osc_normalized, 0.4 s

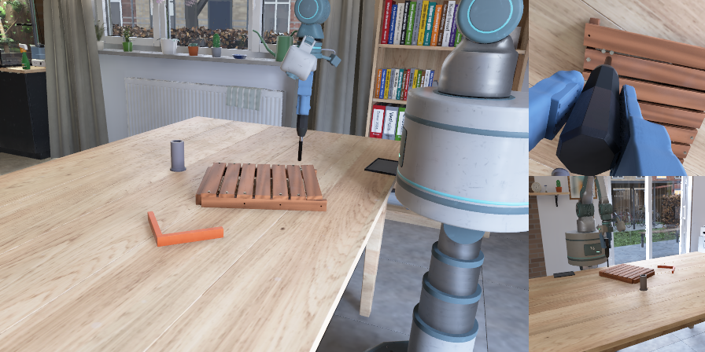R 429 21 206, 3 1 -100, -29 96 0, 29. Base. Camera 65 1122 405, 37 -87 -32, -92 -40 3

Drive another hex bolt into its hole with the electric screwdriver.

[-0.024, -0.006, -0.067, 0.003, 0.004, -0.202, 1.00, 0.000, 0.000, 0.000]
